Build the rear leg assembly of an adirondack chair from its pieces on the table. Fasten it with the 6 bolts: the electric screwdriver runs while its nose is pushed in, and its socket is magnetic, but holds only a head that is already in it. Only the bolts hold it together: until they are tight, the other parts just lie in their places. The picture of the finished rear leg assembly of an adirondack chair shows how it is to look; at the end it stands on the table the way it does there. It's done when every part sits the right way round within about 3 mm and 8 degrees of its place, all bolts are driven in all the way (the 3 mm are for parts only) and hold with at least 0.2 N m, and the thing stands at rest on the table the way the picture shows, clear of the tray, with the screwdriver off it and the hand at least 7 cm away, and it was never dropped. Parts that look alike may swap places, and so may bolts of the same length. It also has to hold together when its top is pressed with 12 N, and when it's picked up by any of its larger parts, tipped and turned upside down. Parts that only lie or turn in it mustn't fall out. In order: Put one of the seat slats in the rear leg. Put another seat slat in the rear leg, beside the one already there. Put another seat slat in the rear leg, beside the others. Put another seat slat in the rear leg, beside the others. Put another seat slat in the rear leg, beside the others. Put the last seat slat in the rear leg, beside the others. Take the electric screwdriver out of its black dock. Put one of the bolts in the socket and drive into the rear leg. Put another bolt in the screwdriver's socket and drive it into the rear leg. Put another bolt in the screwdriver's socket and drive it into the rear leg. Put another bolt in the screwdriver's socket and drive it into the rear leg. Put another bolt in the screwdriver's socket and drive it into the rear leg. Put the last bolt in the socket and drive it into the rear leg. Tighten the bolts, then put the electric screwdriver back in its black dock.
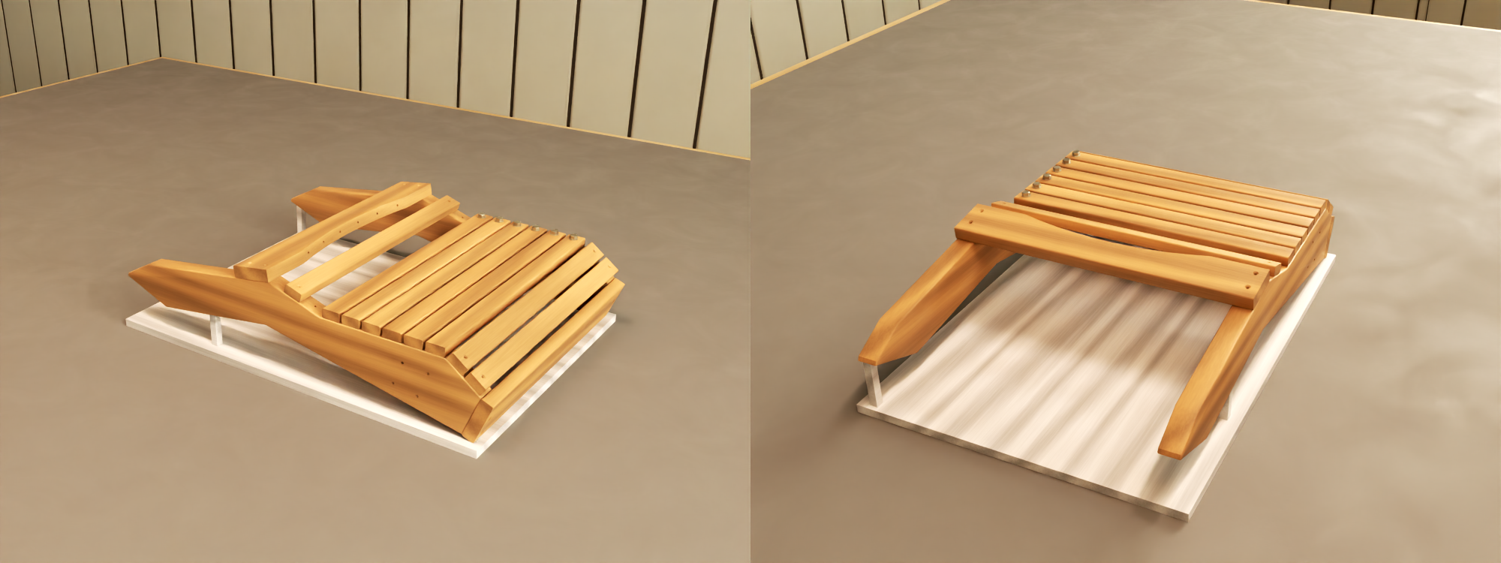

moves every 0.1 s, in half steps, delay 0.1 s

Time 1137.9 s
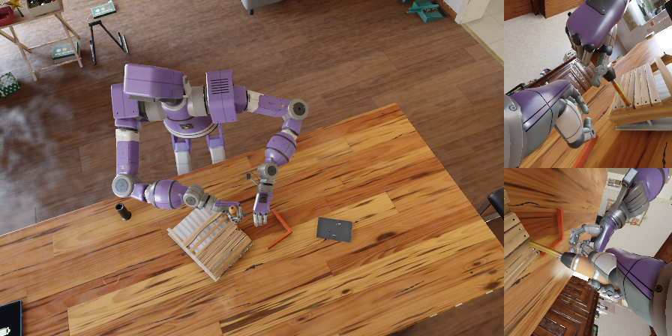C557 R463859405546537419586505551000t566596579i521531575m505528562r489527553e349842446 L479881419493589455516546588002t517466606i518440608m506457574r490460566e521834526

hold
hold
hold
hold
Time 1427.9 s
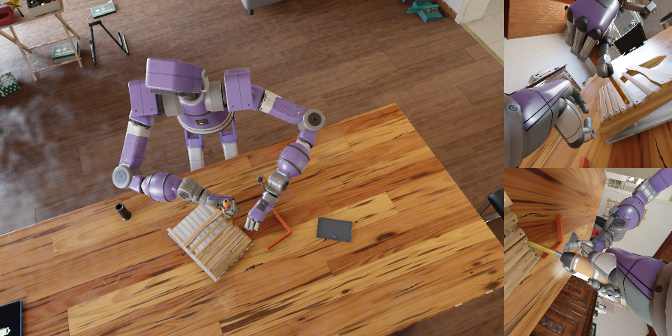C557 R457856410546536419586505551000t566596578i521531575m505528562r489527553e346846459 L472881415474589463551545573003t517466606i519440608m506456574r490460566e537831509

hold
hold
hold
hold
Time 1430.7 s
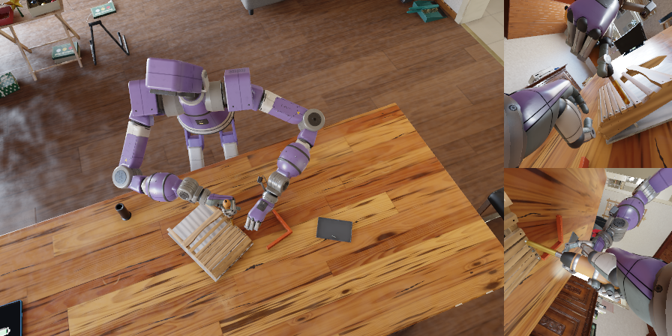C557 R457856410546536419586505551000t566596578i521531575m505528562r489527553e346846459 L472881415474589463551545573003t517466606i519440608m506456574r490460566e537831509

hold
hold
hold
hold
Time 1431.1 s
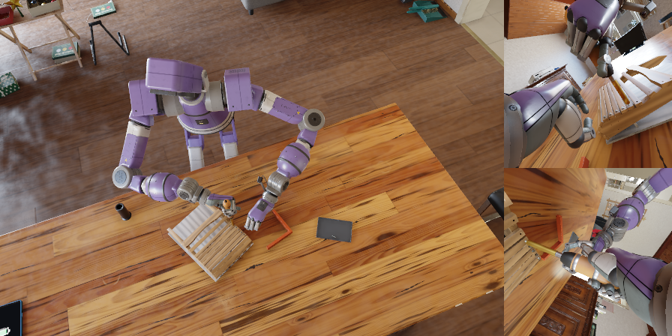C557 R457856410546536419586505551000t566596578i521531575m505528562r489527553e346846459 L472881415474589463551545573003t517466606i519440608m506456574r490460566e537831509

hold
hold
hold
hold
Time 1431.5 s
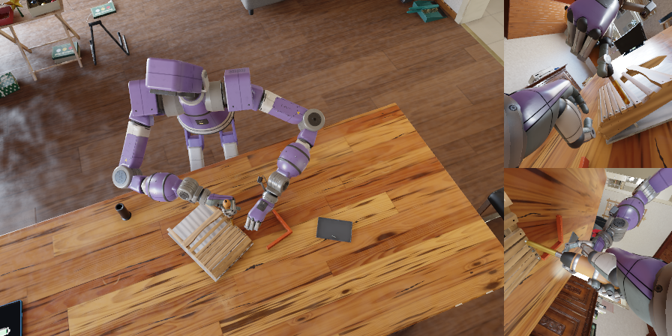C557 R457856410546536419586505551000t566596578i521531575m505528562r489527553e346846459 L472881415474589463551545573003t517466606i519440608m506456574r490460566e537831509

hold
hold
hold
hold
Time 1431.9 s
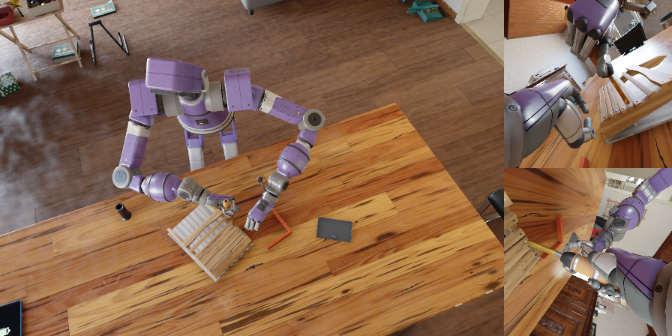C557 R457856410546536419586505551000t566596578i521531575m505528562r489527553e346846459 L472881415474589463551545573003t517466606i519440608m506456574r490460566e537831509

hold
hold
hold
hold
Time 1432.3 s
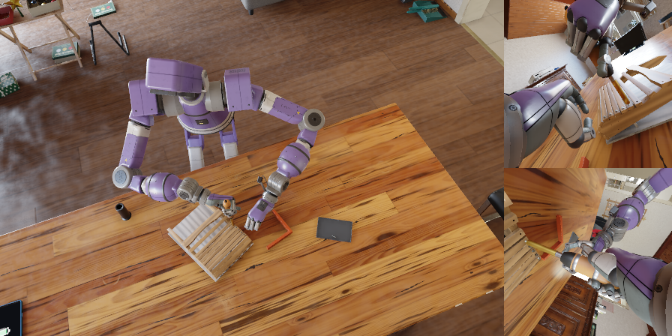C557 R457856410546536419586505551000t566596578i521531575m505528562r489527553e346846459 L472881415474589463551545573003t517466606i519440608m506456574r490460566e537831509

hold
hold
hold
hold
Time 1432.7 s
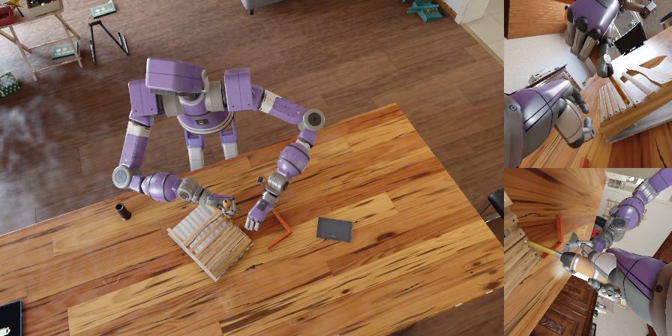C557 R457856410546536419586505551000t566596578i521531575m505528562r489527553e346846459 L472881415474589463551545573003t517466606i519440608m506456574r490460566e537831509

hold
hold
hold
hold
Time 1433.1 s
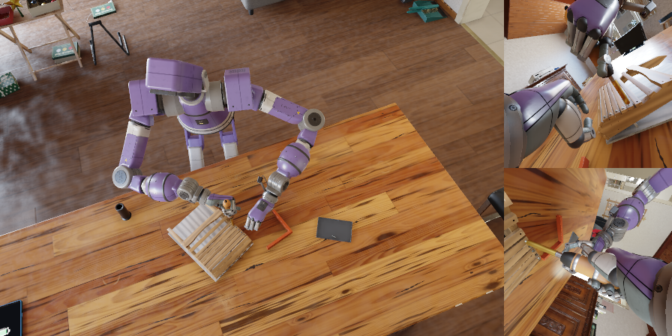C557 R457856410546536419586505551000t566596578i521531575m505528562r489527553e346846459 L472881415474589463551545573003t517466606i519440608m506456574r490460566e537831509

hold
hold
hold
hold
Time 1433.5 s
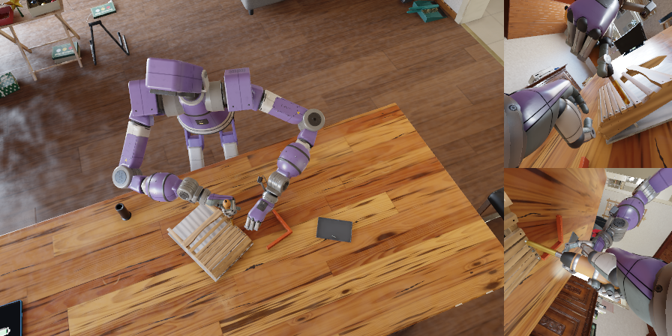C557 R457856410546536419586505551000t566596578i521531575m505528562r489527553e346846459 L472881415474589463551545573003t517466606i519440608m506456574r490460566e537831509

hold
hold
hold
hold
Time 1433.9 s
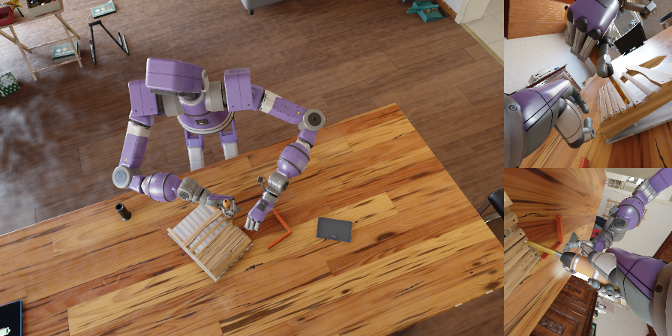C557 R457856410546536419586505551000t566596578i521531575m505528562r489527553e346846459 L472881415474589463551545573003t517466606i519440608m506456574r490460566e537831509

hold
hold
hold
hold
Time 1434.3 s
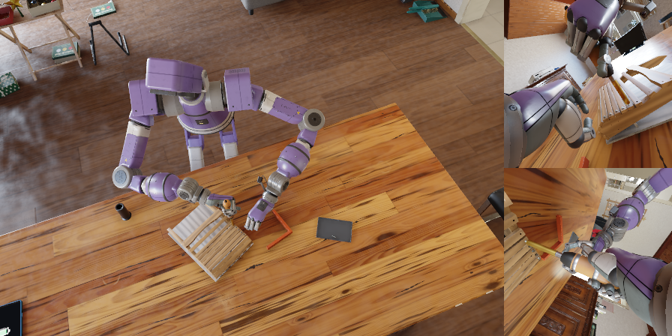C557 R457856410546536419586505551000t566596578i521531575m505528562r489527553e346846459 L472881415474589463551545573003t517466606i519440608m506456574r490460566e537831509

hold
hold
hold
hold
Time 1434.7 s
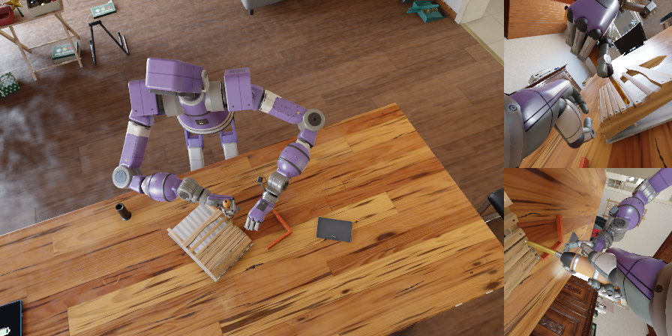C557 R457856410546536419586505551000t566596578i521531575m505528562r489527553e346846459 L472881415474589463551545573003t517466606i519440608m506456574r490460566e537831509

hold
hold
hold
hold
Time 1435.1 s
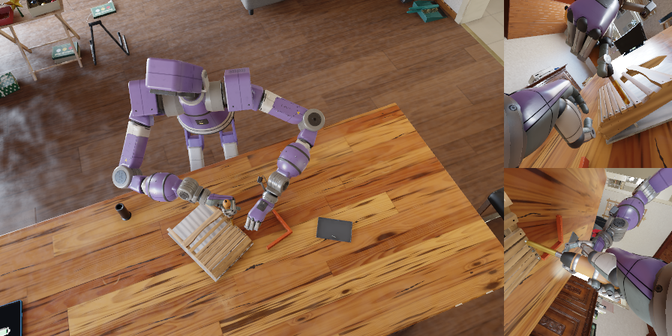C557 R457856410546536419586505551000t566596578i521531575m505528562r489527553e346846459 L472881415474589463551545573003t517466606i519440608m506456574r490460566e537831509

hold
hold
hold
hold
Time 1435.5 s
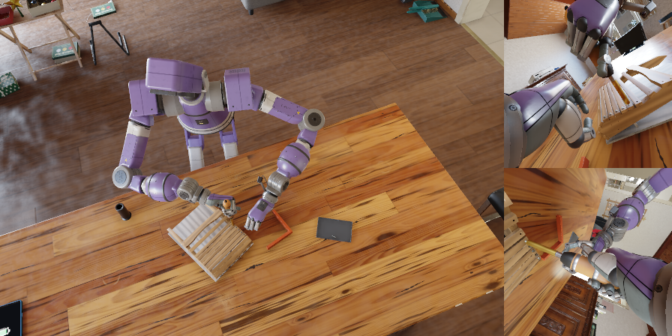C557 R457856410546536419586505551000t566596578i521531575m505528562r489527553e346846459 L472881415474589463551545573003t517466606i519440608m506456574r490460566e537831509

hold
hold
hold
hold
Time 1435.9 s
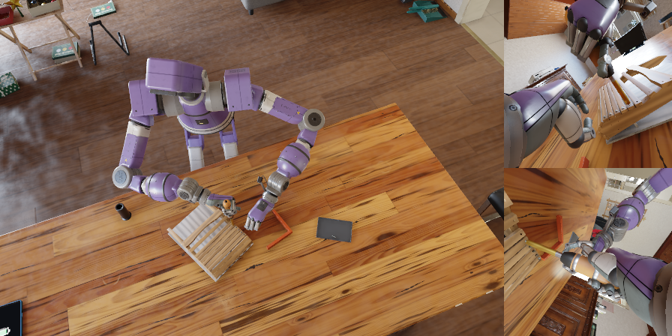C557 R457857410545536419586505551000t566596578i521531575m505528562r489527553e346846459 L472881415474589463551545573003t517466606i519440608m506456574r490460566e537831509

hold
hold
hold
hold
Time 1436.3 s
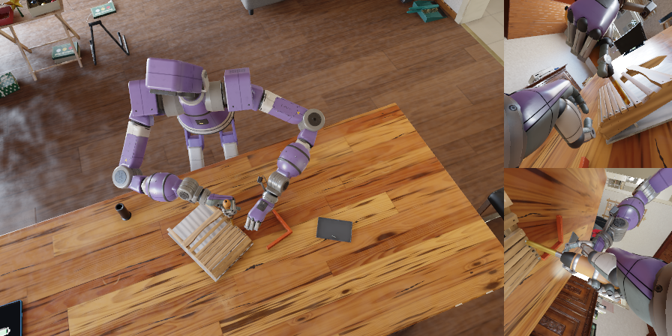C557 R457856410546536419586505551000t566596578i521531575m505528562r489527553e346846459 L472881415474589463551545573003t517466606i519440608m506456574r490460566e537831509

hold
hold
hold
hold
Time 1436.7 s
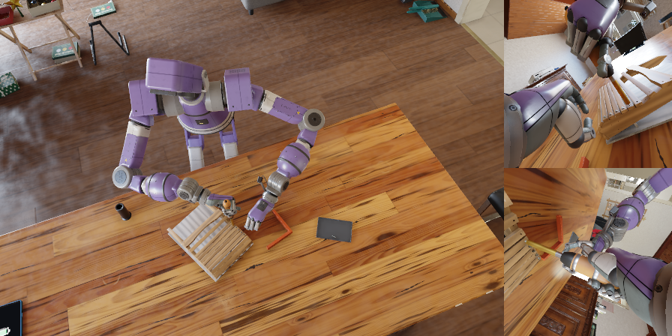C557 R457856410546536419586505551000t566596578i521531575m505528562r489527553e346846459 L472881415474589463551545573003t517466606i519440608m506456574r490460566e537831509

hold
hold
hold
hold
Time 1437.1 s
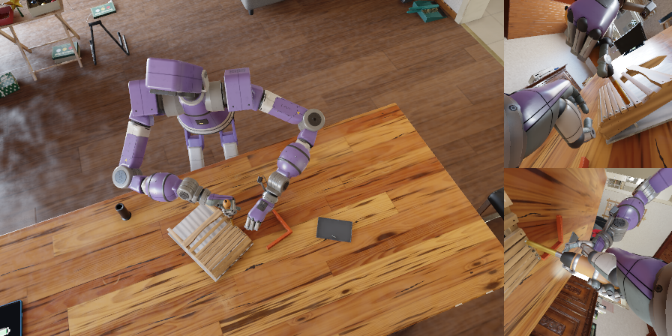C557 R457856410546536419586505551000t566596578i521531575m505528562r489527553e346846459 L472881415474589463551545573003t517466606i519440608m506456574r490460566e537831509

hold
hold
hold
hold
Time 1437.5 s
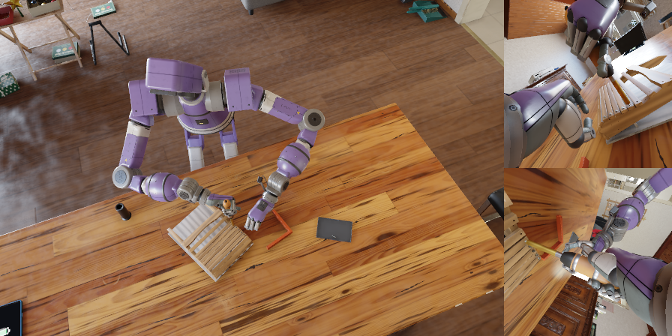C557 R457856410546536419586505551000t566596578i521531575m505528562r489527553e346846459 L472881415474589463551545573003t517466606i519440608m506456574r490460566e537831509

hold
hold
hold
hold
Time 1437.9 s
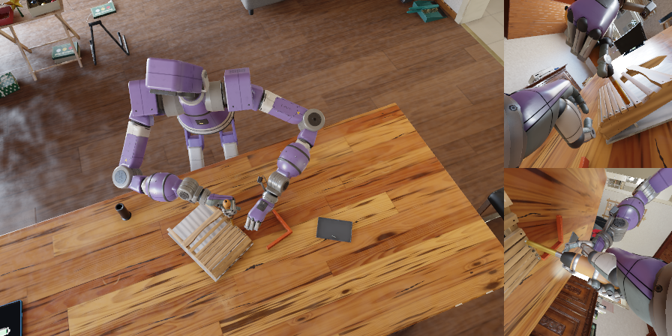C557 R457856410546536419586505551000t566596578i521531575m505528562r489527553e346846459 L472881415474589463551545573003t517466606i519440608m506456574r490460566e537831509

hold
hold
hold
hold
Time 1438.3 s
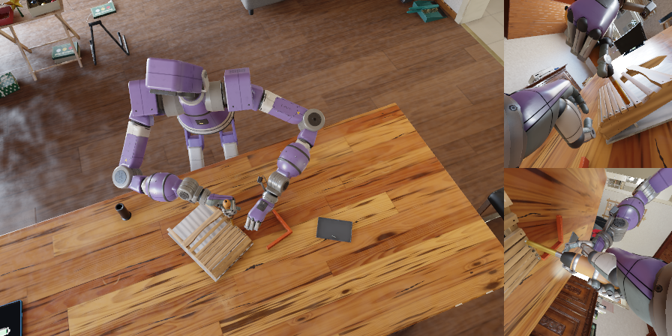C557 R457856410546536419586505551000t566596578i521531575m505528562r489527553e346846459 L472881415474589463551545573003t517466606i519440608m506456574r490460566e537831509

hold
hold
hold
hold
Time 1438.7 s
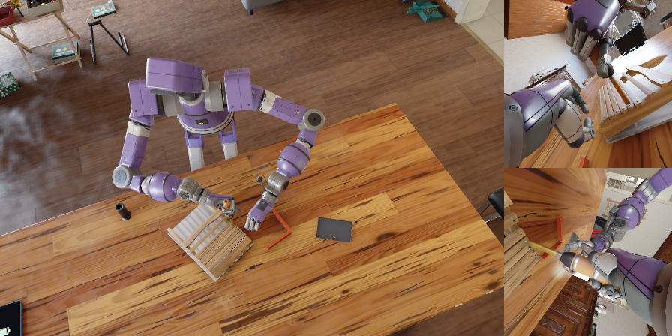C557 R457856410546536419586505551000t566596578i521531575m505528562r489527553e346846459 L472881415474589463551545573003t517466606i519440608m506456574r490460566e537831509

hold
hold
hold
hold
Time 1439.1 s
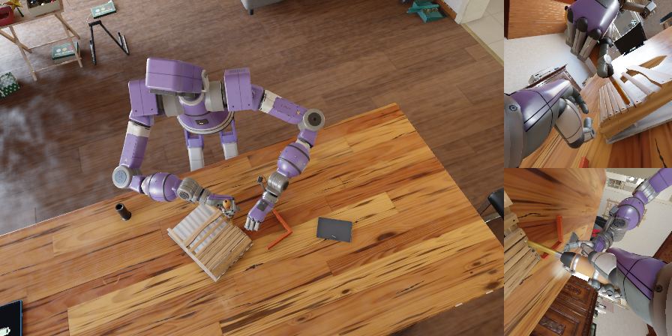C557 R457856410546536419586505551000t566596578i521531575m505528562r489527553e346846459 L472881415474589463551545573003t517466606i519440608m506456574r490460566e537831509

hold
hold
hold
hold
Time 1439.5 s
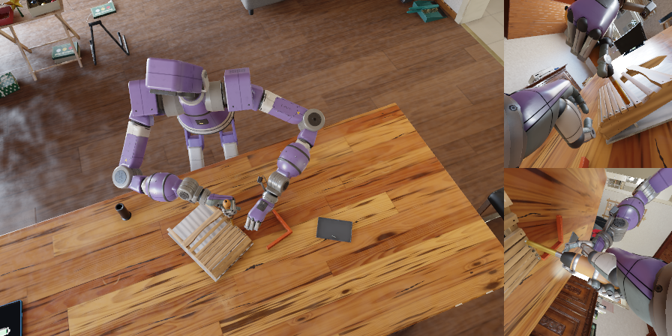C557 R457856410546536419586505551000t566596578i521531575m505528562r489527553e346846459 L472881415474589463551545573003t517466606i519440608m506456574r490460566e537831509

hold
hold
hold
hold
